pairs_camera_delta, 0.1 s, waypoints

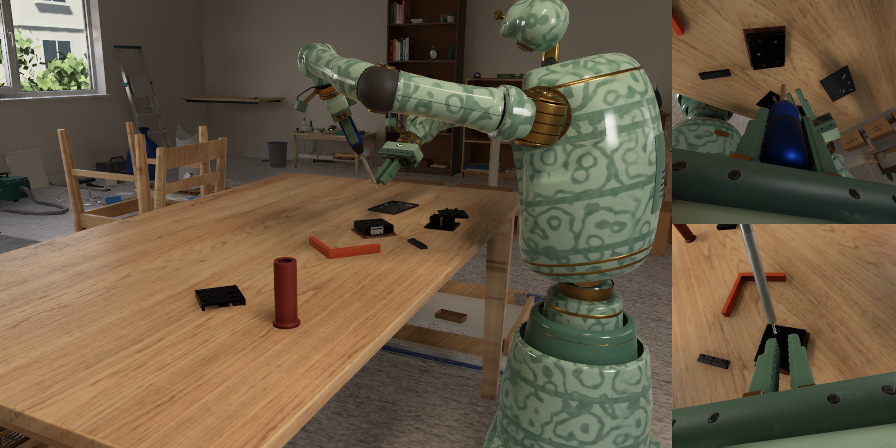R 122 -120 1641, -57 73 -38, -69 -17 71, 11. L 39 -221 1531, 39 75 53, -13 -52 84, 34. Base. Camera 427, 0 -97 -25

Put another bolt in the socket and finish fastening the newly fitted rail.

R: position x=-15 y=+25 z=+22 rotation rx=-4.3 ry=-9.2 rz=+1.8 | L: position x=+20 y=+7 z=+12 rotation rx=-4.9 ry=-1.6 rz=+6.0 grip=-34 | base forward=+0 left=+0 turn_left=+0.0
